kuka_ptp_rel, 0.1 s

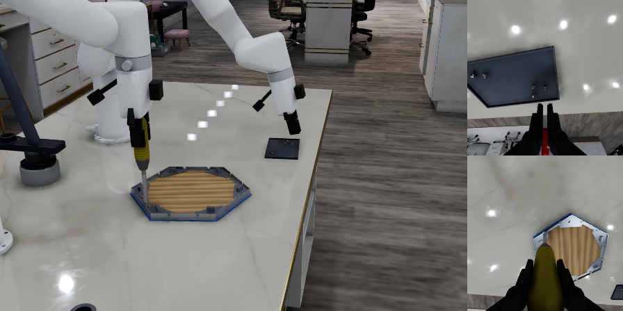R joints 41 -19 -4 142 -1 57 -149, 347 -111 198, 0 0 -100, -12 99 0, 34. L joints -3 25 -2 120 11 20 160, 628 382 59, 27 -2 -96, 9 100 0, 6. Camera 814 -1153 620, -22 89 -39, 97 23 -2

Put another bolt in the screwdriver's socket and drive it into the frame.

R: PTP_REL {A1 -0.03, A2 0.16, A3 -0.05, A4 0.06, A5 -0.01, A6 -0.22, A7 -0.07}
R: GRIP(0.3)
L: PTP_REL {A1 0.48, A2 0.35, A3 -0.38, A4 0.59, A5 0.16, A6 -1.13, A7 0.92}
L: GRIP(8.0)
